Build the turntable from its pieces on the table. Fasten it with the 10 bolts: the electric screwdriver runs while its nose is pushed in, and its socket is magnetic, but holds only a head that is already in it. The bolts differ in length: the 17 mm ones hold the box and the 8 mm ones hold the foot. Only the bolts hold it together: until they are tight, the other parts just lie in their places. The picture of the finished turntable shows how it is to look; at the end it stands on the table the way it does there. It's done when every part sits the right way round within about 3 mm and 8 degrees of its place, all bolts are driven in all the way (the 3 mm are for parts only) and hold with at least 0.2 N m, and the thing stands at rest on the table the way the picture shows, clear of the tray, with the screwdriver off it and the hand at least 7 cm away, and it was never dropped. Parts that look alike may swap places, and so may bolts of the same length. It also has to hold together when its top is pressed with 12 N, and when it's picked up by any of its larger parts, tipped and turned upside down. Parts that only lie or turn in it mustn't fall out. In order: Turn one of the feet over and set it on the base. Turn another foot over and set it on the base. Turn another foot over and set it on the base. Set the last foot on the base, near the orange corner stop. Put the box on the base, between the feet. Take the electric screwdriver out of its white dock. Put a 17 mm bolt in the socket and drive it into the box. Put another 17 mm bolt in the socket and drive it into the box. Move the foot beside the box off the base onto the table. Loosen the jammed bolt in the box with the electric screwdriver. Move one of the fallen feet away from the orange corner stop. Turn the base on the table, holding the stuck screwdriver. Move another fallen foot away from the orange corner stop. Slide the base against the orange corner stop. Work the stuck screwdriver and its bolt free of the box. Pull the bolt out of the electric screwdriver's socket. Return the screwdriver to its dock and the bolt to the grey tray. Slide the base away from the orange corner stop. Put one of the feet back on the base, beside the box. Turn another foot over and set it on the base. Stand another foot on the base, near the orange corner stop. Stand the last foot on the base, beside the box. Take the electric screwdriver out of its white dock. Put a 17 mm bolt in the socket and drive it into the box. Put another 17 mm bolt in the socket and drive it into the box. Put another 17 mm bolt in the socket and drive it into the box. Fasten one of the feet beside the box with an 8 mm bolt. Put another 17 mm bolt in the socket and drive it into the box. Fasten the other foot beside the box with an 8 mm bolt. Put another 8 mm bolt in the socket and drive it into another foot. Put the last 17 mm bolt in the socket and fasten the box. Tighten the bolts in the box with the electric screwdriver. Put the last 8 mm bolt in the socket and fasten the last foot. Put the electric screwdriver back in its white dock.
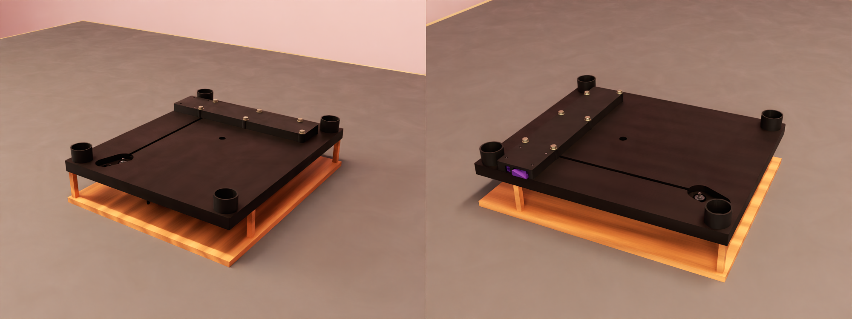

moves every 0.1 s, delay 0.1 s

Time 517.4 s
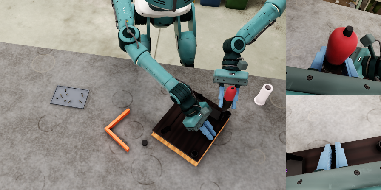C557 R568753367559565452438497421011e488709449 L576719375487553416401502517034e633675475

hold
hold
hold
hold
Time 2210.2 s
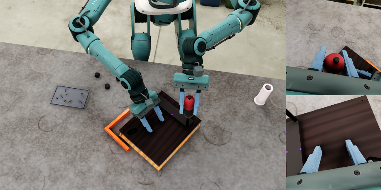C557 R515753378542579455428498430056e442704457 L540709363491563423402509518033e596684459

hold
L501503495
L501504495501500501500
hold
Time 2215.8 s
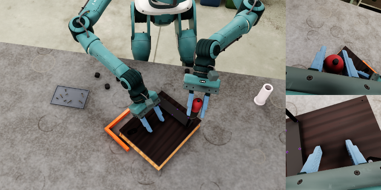C557 R515753378542579454428498430056e442704457 L545708361483566427402495519034e600685459

hold
hold
hold
hold
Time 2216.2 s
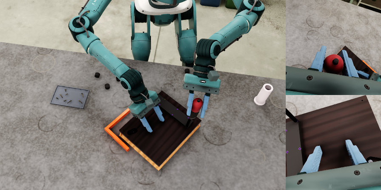C557 R515753378542579454428498430056e442704457 L545708361483566427402496518034e600685459

hold
hold
hold
hold
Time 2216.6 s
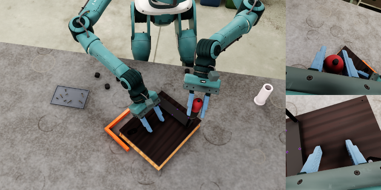C557 R515753378542579454428498430056e442704457 L545708361483566427402495518034e600685459

hold
L503506496
L503505496
hold
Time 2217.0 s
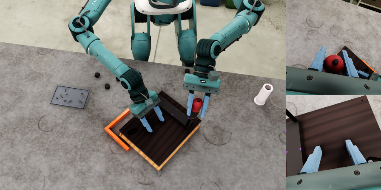C557 R515753378542579454428498430056e442704457 L545708361484566427402496518034e601685459

L504505497499500499500
L505505498499500500500
L507504499498500501500
L507505500498500501500
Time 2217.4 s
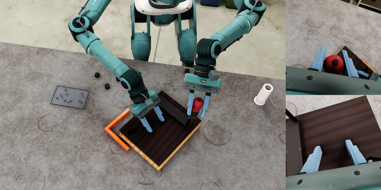C557 R515753378542579454428498430056e442704457 L546708362482565426402494518034e603685460

L507504500498500501500
L507504500498499500500
L506504500498499500500
L505504499
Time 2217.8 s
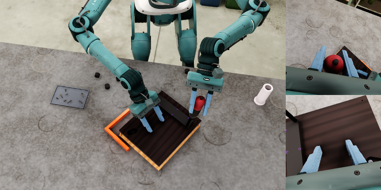C557 R515753378542579454428498430056e442704457 L547708364481563425402491518033e607686460

L505504498
L505504498498500499500
hold
L504505497
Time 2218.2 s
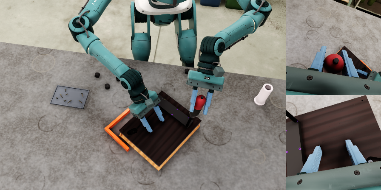C557 R515753378542579454428498430056e442704457 L547708364480562424402491519034e608687461

L504504498498499499500
hold
L504504498
L503505498499500499500
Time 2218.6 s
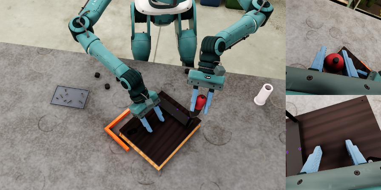C557 R515753378542579454428498430056e442704457 L548708365480561423402490518034e609687461

L503505498499500499500
L503505498
hold
hold
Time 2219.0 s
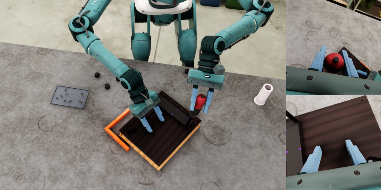C557 R515753378542579454428498430056e442704457 L548708365479560423402490518033e610687461

hold
hold
L503505497
hold
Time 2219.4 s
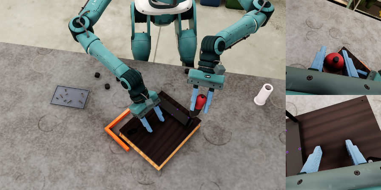C557 R515753378542579454428498430056e442704457 L548708365479560423402490518034e610687461

hold
hold
hold
hold
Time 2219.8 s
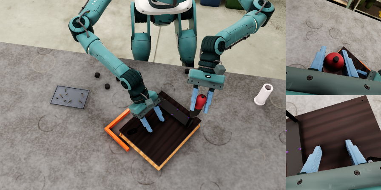C557 R515753378542579454428498430056e442704457 L548708365479560423402490518033e610687461

hold
hold
hold
hold
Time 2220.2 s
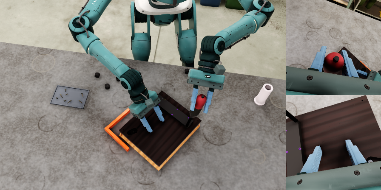C557 R515753378542579454428498430056e442704457 L548708365479560423402490518033e610687461

hold
hold
hold
hold
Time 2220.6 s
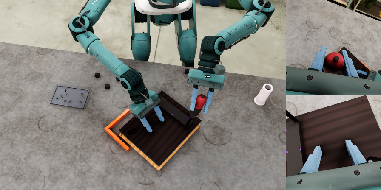C557 R515753378542579454428498430056e442704457 L548708365479560423402489518034e611687461

hold
L502504497499500498500
hold
hold
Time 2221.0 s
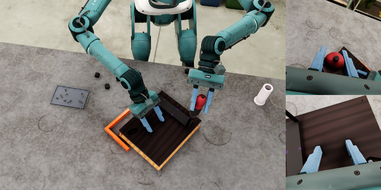C557 R515753378542579454428498430056e442704457 L548708365479560423402490518034e611687461

L503504499
L503504501499500499500
L503503503498500499500
L502504504498500498500
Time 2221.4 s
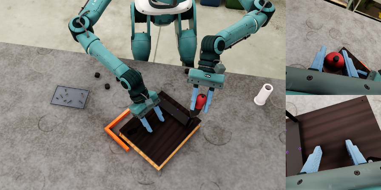C557 R515753378542579454428498430056e442704457 L548708366479559422402489518034e612688461

L502503505498500498500
L502502505
L501503504500499498500
L501503503500499497500
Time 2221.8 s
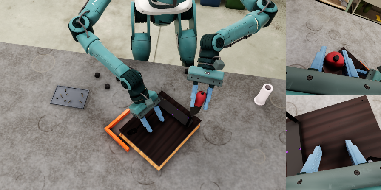C557 R515753378542579454428498430056e442704457 L548707368478555420402490519034e615689462

hold
L502503501500500498500
L501502501
L501502501499500498500
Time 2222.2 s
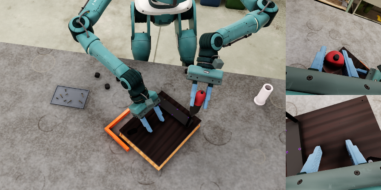C557 R515753378542579454428498430056e442704457 L548707370479555419402491519034e615689462

L500502501
L500502502
L499502501499499498500
L500502501
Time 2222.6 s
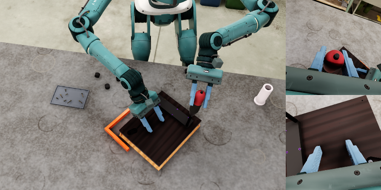C557 R515753378542579455428498430056e442704457 L548707370480555419402492519034e615689462

L499502501498500498500
L499502501
hold
hold
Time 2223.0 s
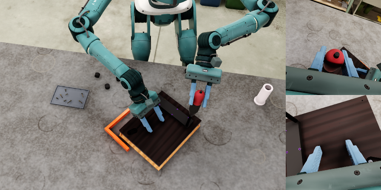C557 R515753378542579455428498430056e442704457 L547707371481554418402493518033e615689462

hold
hold
hold
hold
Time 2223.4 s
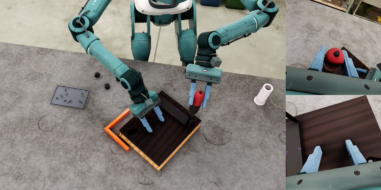C557 R515753378542579455428498430056e442704457 L547707371481554418402493518034e615689462

hold
hold
hold
hold
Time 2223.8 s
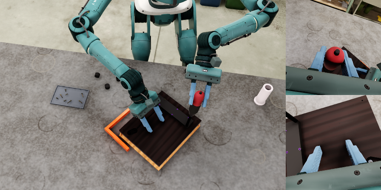C557 R515753378542579455428498430056e442704457 L547707371481554418402493518033e615689462

hold
hold
hold
hold
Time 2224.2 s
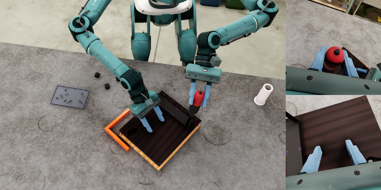C557 R515753378542579455428498430056e442704457 L547707371481553418402493518034e615689462

hold
hold
hold
hold
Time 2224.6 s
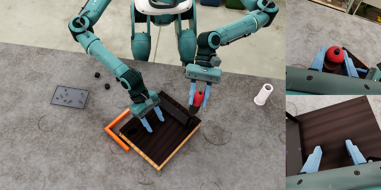C557 R515753378542579455428498430056e442704457 L547707371481553418402493519034e615689462

hold
hold
hold
hold
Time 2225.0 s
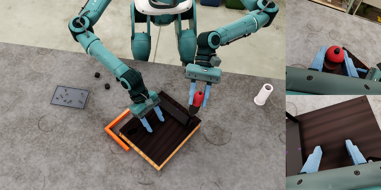C557 R515753378542579455428498430056e442704457 L547707371481553418402493518034e615689462

L500502501
L500503502
L499502504500500499500
L499502505500500498500
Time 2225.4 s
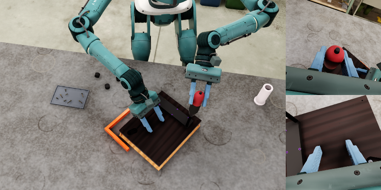C557 R515753378542579455428498430056e442704457 L547707371481553417402493518034e616689463

L498502505500500498500
L498501506500501498500
L497501506
L496501505501500497500
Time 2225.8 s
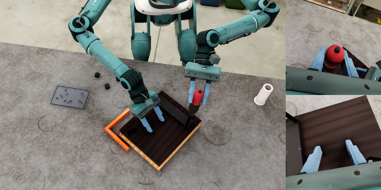C557 R515753378542579455428498430056e442704457 L547707373481551416402494518034e617689463

L495501504500500497500
L495501504
L495501505500501497500
L495501504500501497500
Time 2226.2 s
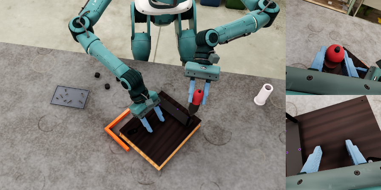C557 R515753378542579455428498430056e442704457 L547707373482551416402495517034e616689463

L494502505
L494502504500501497500
L493502505
L492502505500501496500
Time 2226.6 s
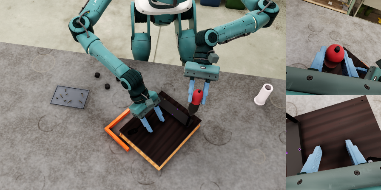C557 R515753378542579455428498430056e442704457 L547707373483551416402495517034e616689463

L492502505
L492502505
L492502505500502497500
hold
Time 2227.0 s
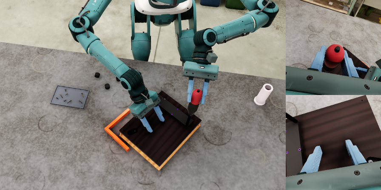C557 R515753378542579455428498430056e442704457 L546707373484551416401497517034e615689462

hold
hold
hold
hold
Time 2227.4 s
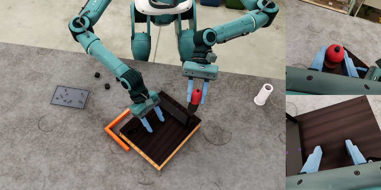C557 R515753378542579455428498430056e442704457 L546707373484551416402497517034e615689462

hold
hold
hold
hold
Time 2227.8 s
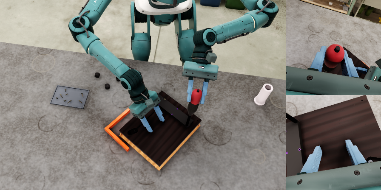C557 R515753378542579455428498430056e442704457 L546707373484551416402497517034e615689462

hold
hold
hold
hold
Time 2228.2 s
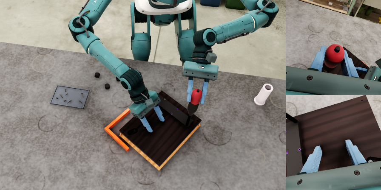C557 R515753378542579455428498430056e442704457 L546707373484551416402497517034e615689462

hold
hold
hold
hold
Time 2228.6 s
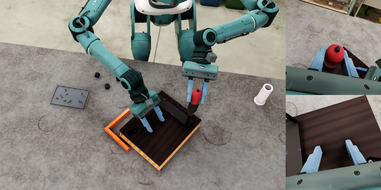C557 R515753378542579455428498430056e442704457 L546707373484551416402497517034e615689462

hold
hold
hold
hold
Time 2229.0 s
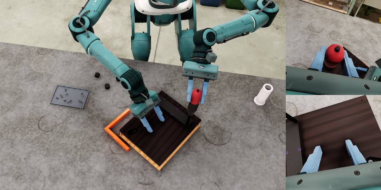C557 R515753378542579455428498430056e442704457 L546707374484551416402497517034e615689462

hold
L494502504
L496502502501501498500
L499502500502502499500
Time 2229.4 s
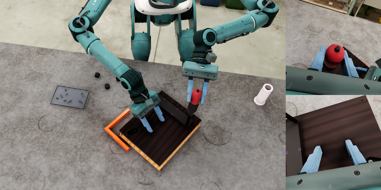C557 R515753378542579455428498430056e442704457 L546707373484551416402497517034e615689462

L501502498503502500500
L503502497504501501500
L501502498
L500502499502500499516
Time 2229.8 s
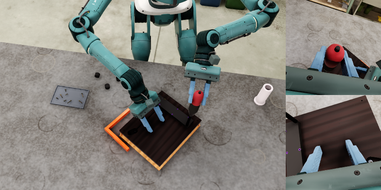C557 R515753378542579454428498430056e442704457 L547707372481554418402494519034e616689463

hold
hold
hold
hold
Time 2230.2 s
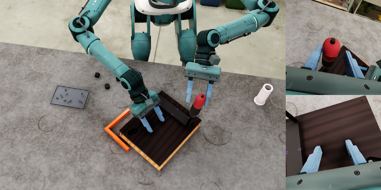C557 R515753378542578454428498430056e442704457 L547707373482555418402494518050e616688463

hold
hold
L499503494
L499504489
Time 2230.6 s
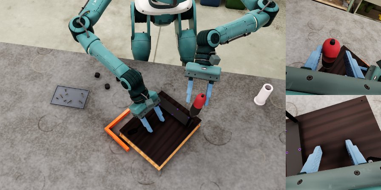C557 R515753378542579454428498430056e442704457 L547707372482555418402495518050e615688462

L499505487
L498504488
L499503492
hold
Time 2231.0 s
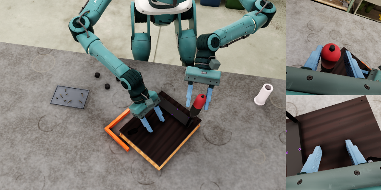C557 R515753378542579454428498430056e442704457 L547708368482555418402494518050e612689461

hold
L500503498500500500460
hold
L500502498
